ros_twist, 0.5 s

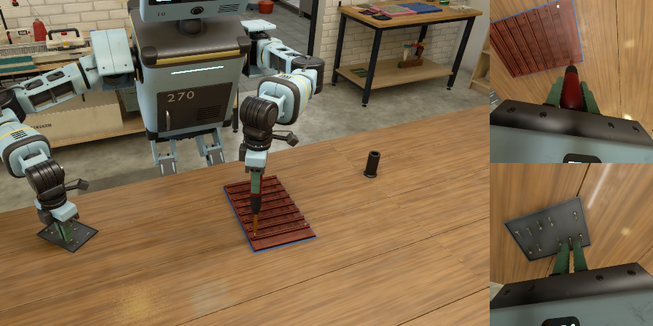R 419 -475 796, 0 1 -100, 79 61 1, 9. L 596 26 969, 0 0 -100, 87 -49 0, 30. Base. Camera 1350 -306 1604, -76 30 -57, 36 93 1

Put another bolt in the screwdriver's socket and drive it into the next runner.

right_twist: {linear: {x: 0.001, y: -0.006, z: -0.013}, angular: {x: -0.01, y: 0.01, z: 0.01}}
right_gripper: {position: 0.010}
left_twist: {linear: {x: -0.001, y: 0.000, z: 0.000}, angular: {x: 0.00, y: 0.00, z: 0.00}}
left_gripper: {position: 0.000}
cmd_vel: {linear: {x: 0.000, y: 0.000}, angular: {z: 0.000}}
